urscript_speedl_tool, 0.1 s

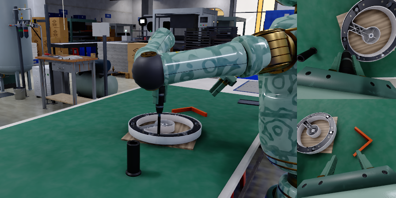R 320 280 1241, -64 77 3, 5 0 100, 60. L 44 240 920, -1 100 0, 74 1 67, 29. Base. Camera 417, 0 25 97, 100 -1 0

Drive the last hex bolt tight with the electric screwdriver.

speedl(in_tool([0.000, 0.000, 0.000, 0.00, 0.00, 0.00]), a=5) # right
rq_move(116) # right
speedl(in_tool([0.000, 0.000, 0.000, 0.00, 0.00, 0.00]), a=5) # left
rq_move(210) # left
set_base([0.000, 0.000, 0.00])
